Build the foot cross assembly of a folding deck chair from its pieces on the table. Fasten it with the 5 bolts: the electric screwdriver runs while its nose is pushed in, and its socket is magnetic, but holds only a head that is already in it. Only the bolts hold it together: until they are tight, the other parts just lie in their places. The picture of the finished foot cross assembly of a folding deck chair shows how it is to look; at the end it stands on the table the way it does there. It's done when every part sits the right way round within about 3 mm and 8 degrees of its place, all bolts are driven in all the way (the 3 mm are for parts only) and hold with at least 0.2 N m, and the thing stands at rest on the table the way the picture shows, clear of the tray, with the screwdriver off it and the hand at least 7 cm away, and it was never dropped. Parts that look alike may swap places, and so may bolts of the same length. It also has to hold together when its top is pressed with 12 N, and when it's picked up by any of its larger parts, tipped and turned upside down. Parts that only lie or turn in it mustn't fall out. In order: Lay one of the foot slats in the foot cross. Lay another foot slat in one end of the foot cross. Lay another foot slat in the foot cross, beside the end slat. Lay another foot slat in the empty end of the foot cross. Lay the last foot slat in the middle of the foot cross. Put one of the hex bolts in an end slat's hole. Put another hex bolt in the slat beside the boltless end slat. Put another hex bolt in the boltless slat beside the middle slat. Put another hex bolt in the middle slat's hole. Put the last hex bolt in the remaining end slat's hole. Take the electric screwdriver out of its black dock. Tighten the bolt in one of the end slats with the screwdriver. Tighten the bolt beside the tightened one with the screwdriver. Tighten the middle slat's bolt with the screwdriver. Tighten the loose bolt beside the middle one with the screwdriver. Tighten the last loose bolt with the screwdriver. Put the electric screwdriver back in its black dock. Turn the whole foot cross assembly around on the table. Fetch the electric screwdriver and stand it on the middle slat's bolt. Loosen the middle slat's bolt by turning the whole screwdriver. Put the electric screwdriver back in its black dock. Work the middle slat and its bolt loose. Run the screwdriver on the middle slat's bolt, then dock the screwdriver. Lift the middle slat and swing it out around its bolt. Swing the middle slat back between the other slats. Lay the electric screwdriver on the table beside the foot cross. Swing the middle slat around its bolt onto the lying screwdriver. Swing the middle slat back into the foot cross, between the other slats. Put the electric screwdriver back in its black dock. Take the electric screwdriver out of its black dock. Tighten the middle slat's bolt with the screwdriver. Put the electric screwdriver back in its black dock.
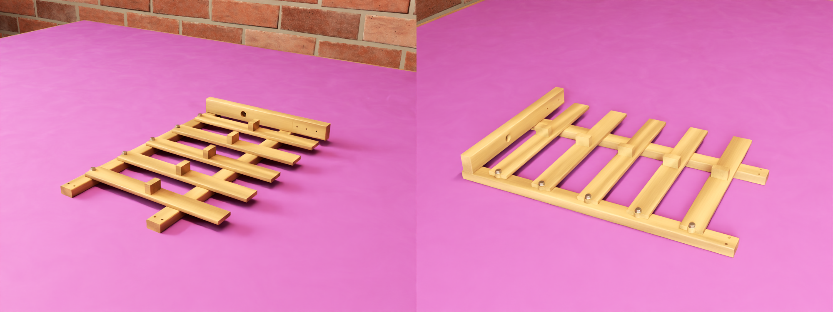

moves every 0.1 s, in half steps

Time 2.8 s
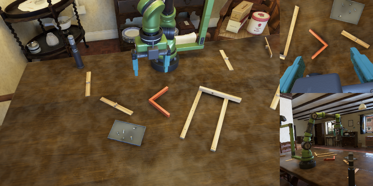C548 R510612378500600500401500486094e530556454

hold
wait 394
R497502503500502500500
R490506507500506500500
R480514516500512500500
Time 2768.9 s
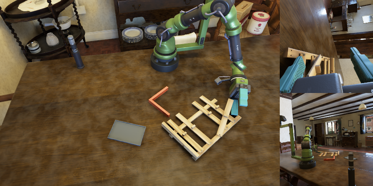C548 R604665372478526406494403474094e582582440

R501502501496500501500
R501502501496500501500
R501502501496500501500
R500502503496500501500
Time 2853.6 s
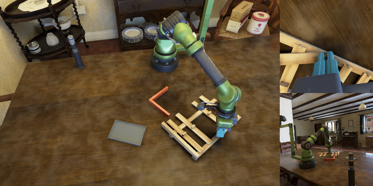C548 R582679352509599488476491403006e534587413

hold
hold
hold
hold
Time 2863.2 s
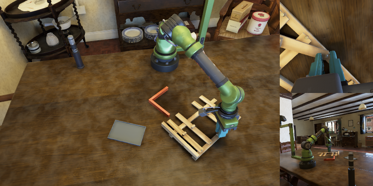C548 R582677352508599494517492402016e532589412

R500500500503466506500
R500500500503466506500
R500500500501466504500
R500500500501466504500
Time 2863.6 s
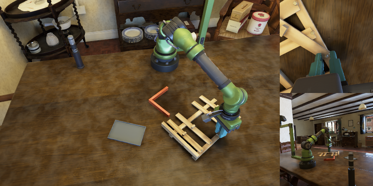C548 R582677352505600497542495410016e534591410

R500500500501468504500
R500500500501470504500
R500500500501474504500
R500500500501478504500
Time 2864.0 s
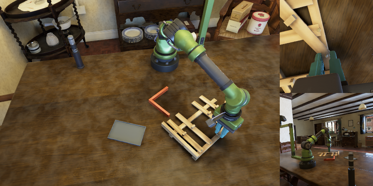C548 R582677352503600499560497420016e535592410

R499500499501480504500
R499500499500484503500
R500500500501488501500
R500500500501492501500
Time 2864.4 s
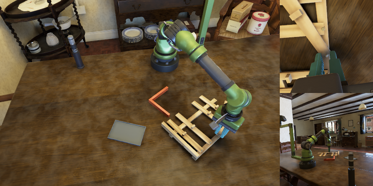C548 R582677352500600500571500429016e536593409

R500502500500496500500
R501504501
R501504501
R500506500
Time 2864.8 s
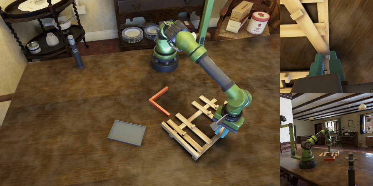C548 R582678352500600500573500432016e536593409

R499508499
R499508499
hold
hold
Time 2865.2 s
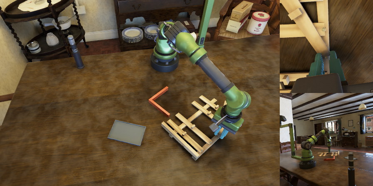C548 R582679352500600500573500431016e536594409

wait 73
R501500501
hold
hold
hold
hold
hold
hold
hold
hold
hold
hold
hold
hold
hold
hold
hold
hold
hold
R500500500500500500484
hold
hold
hold
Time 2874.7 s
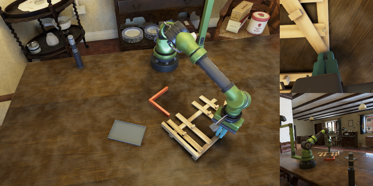C548 R582679352500600500573500432005e536594409

hold
hold
hold
hold
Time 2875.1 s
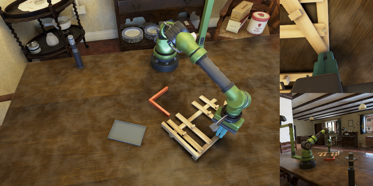C548 R582679352500600500573500431005e536594409

hold
hold
hold
hold
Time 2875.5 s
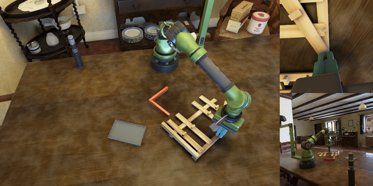C548 R582679352500600500573500431005e536594409

hold
hold
hold
hold
hold
hold
hold
hold
hold
hold
hold
hold
hold
hold
hold
hold
hold
hold
hold
hold
hold
hold
hold
hold
hold
hold
hold
hold
hold
hold
hold
hold
hold
hold
hold
hold
hold
hold
hold
hold
R500502500
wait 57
R500502500500500500514
R500502500500500500507
hold
hold
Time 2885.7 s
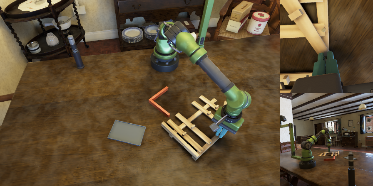C548 R582679352500600500573500431013e536594409

hold
hold
hold
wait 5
R500502500
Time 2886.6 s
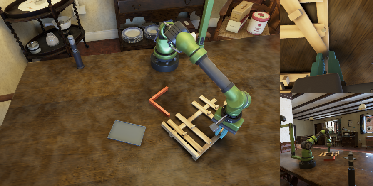C548 R582679352500600500573500431012e536594409

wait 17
R500500500500500500488
hold
hold
hold
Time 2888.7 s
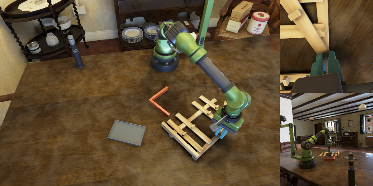C548 R582679352500600500573500431011e536594409

hold
hold
hold
hold
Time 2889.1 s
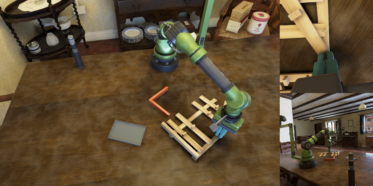C548 R582679352500600500573500431006e536594409

hold
hold
hold
hold
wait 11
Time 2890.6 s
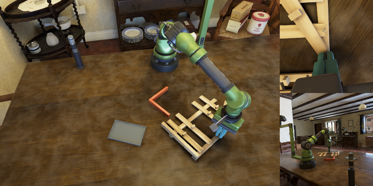C548 R582679352500600500573500431006e536594409

hold
hold
R501500501500498500500
R500500503500496500500
R500500506500494500500e492500500
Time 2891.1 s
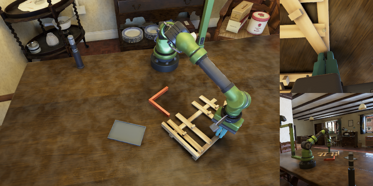C548 R582679352500600500574500432006e536594409

R497500508500492500500
R495500510500490500500
R495500510500488500500
R497500508500486500500
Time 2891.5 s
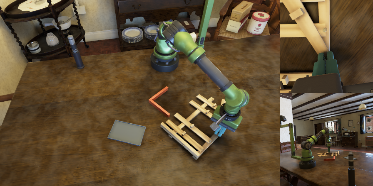C548 R581679354500600500578500438006e534593409

R497500511500486500500
R497500511500486500500
R498500510500486500500
R497500508500486500500
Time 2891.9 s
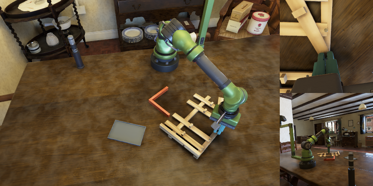C548 R581679357500600500584500446006e533592410

R497498508500486500500
R497498506500488500500
R496500501500490500500
R494500500500490500500
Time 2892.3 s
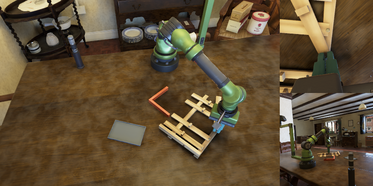C548 R580679358500600500589500454006e531591411

R494500500500490500500
R496500498500490500500
R494500497500490500500
R494500497500490500500
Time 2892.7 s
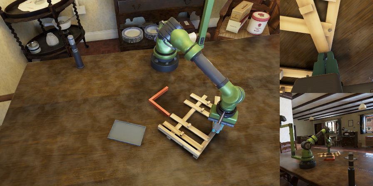C548 R579679358500600500592500461006e531591411

R496502498500490500500
R497500497500492500500
R497500497500492500500
R497500497500490500500
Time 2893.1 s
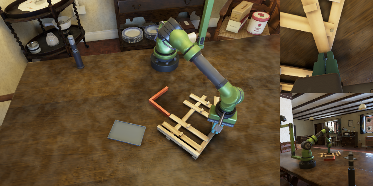C548 R578679357500600500594500467006e530592410

R497500497500492500500
R497502497500494500500
R497502497
R497500497500496500500
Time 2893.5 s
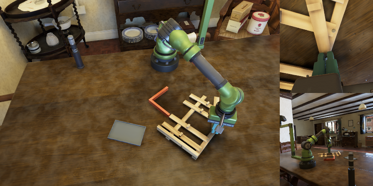C548 R578679357500600500596500472006e530592410

hold
hold
hold
hold
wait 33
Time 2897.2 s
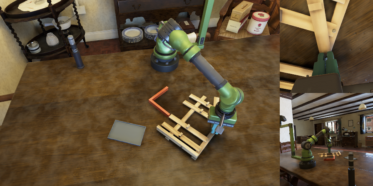C548 R578679356500600500596500473006e530592410

hold
hold
hold
hold
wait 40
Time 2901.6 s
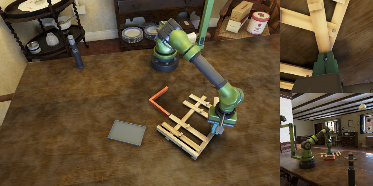C548 R578679356500600500596500473006e530592410

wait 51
R500502500500500500515
R500502500500500500512
hold
hold
hold
R500500500
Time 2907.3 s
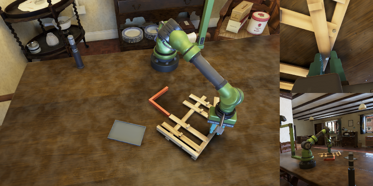C548 R578680356500600501596500473018e530592410

hold
hold
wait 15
R500500500500504500500
R499500501500510500500
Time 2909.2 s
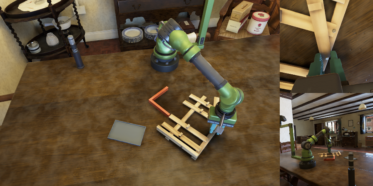C548 R578679356500600500596500472018e530592410

R497498503500514500500
R496498501500518500500
R497498500500518500500
R497500500500514500500
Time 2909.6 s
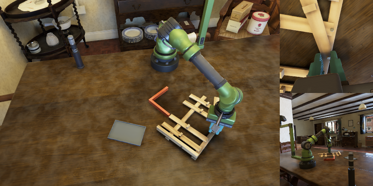C548 R577679357500600500592500460018e530591411

R499500501500508500500
hold
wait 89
R499500499
R497500500
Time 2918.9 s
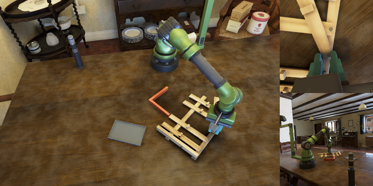C548 R577679357500600500590500457018e530591411

R497500503
R497500503
R494500503
R494500503
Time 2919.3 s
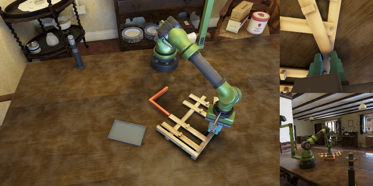C548 R576679357500600500590500457018e529590411

R496500501
R496500501
R496500501
R496500501
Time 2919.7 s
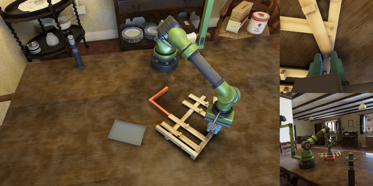C548 R576679358500600500590500457019e529590411

hold
hold
hold
hold
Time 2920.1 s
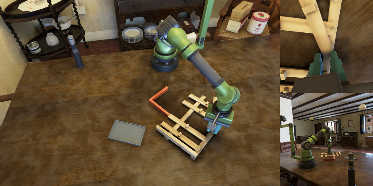C548 R576679358501600500590500457019e529590411

hold
hold
hold
hold
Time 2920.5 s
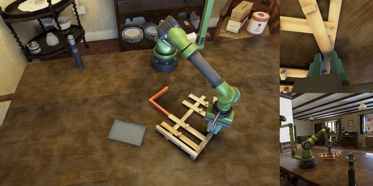C548 R576679358501600500590500457019e529590411

hold
hold
hold
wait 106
R496500501
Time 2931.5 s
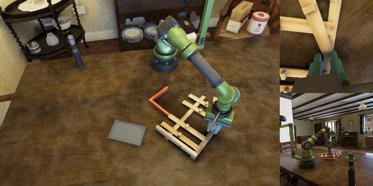C548 R575679357501600500590500457019e529590411

hold
R494502503
Re492502500
hold
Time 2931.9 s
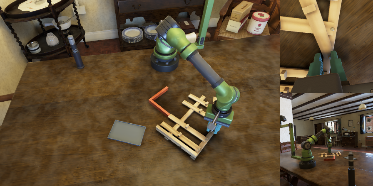C548 R575679358501600500590499457019e528590411

R493502504
hold
hold
hold
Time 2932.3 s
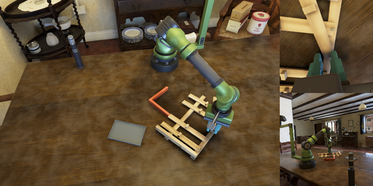C548 R575679358501600500590499457020e527590411

hold
hold
hold
hold
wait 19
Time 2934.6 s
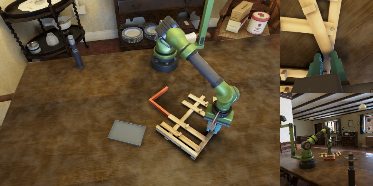C548 R575679358501600500590499457020e527590411

hold
hold
hold
hold
hold
hold
hold
hold
hold
hold
hold
hold
hold
hold
hold
hold
hold
hold
hold
hold
hold
hold
hold
hold
hold
hold
hold
hold
hold
hold
hold
R494500503
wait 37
R493502501
R491502503
hold
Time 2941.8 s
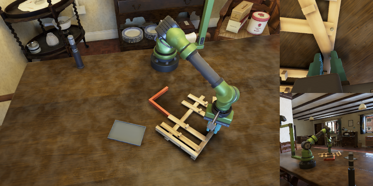C548 R575679358501600500590499457020e527590411

R491502503
R489502502
hold
hold
hold
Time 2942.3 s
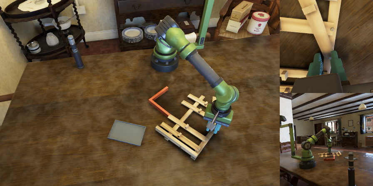C548 R575679358501600500590499457020e527590412

hold
hold
hold
hold
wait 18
